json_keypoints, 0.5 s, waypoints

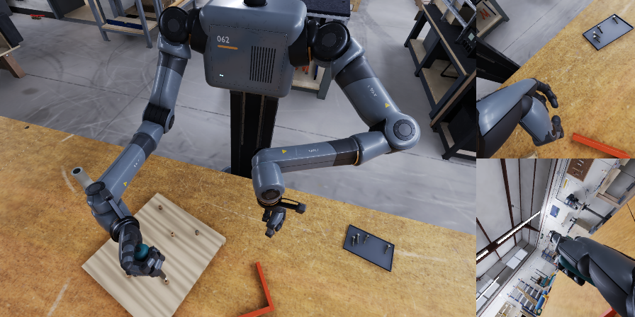R 656 -37 1048, -17 96 21, 98 16 8, 0, tips 69 94 79, 25 47 86, 6 42 81, -13 37 75. L 475 177 862, 55 2 -84, 82 -23 53, 6, tips 17 -31 108, 25 -62 109, 6 -44 75, -13 -40 67. Base. Camera 780 136 1542, -63 -15 -76, -25 97 2
{"right": {"points": [676.6, -152.5, 1023.0, 646.5, -38.5, 1047.6, 666.2, -35.4, 1049.1], "thumb": [68.8, 94.0, 78.6], "index": [24.5, 46.5, 86.2], "middle": [5.6, 42.1, 81.5], "ring": [-12.6, 37.0, 75.4]}, "left": {"points": [409.0, 175.3, 961.8, 485.3, 174.3, 868.4, 464.3, 180.2, 854.7], "thumb": [17.5, -30.5, 108.0], "index": [25.3, -62.1, 109.0], "middle": [5.6, -43.6, 74.7], "ring": [-13.1, -40.0, 67.0]}, "base": [0.0, 0.0, 0.000]}

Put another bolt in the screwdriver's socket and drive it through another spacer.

{"right": {"points": [679.0, -153.3, 1019.6, 648.7, -39.2, 1043.5, 668.4, -36.1, 1045.0], "thumb": [66.3, 95.4, 79.4], "index": [24.6, 45.7, 81.1], "middle": [5.6, 42.7, 76.0], "ring": [-12.7, 37.5, 70.0]}, "left": {"points": [408.6, 175.4, 962.0, 485.0, 174.3, 868.6, 463.9, 180.2, 854.9], "thumb": [17.4, -30.6, 108.0], "index": [25.3, -62.4, 109.0], "middle": [5.6, -43.6, 74.5], "ring": [-13.1, -40.0, 67.1]}}
